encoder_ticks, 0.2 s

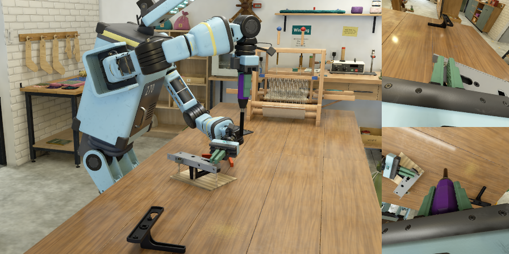R joints 125 49 -88 81 -81 106 3, 532 -349 403, 0 0 -100, 50 -86 0, 34. L joints 51 -2 -51 66 -82 57 -81, 412 -198 112, -22 -95 -22, -98 22 0, 8. Torso joints 470. Base. Camera 706 -1750 637, -24 94 -24, 97 24 1
3467,2607,1051,2968,1123,3259,2082,34,2632,2022,1467,2804,1120,2695,1125,8,470,0,0,2048

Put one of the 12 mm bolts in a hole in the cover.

3468,2607,1051,2967,1123,3260,2082,0,2632,2022,1467,2804,1119,2695,1125,23,471,0,0,2048
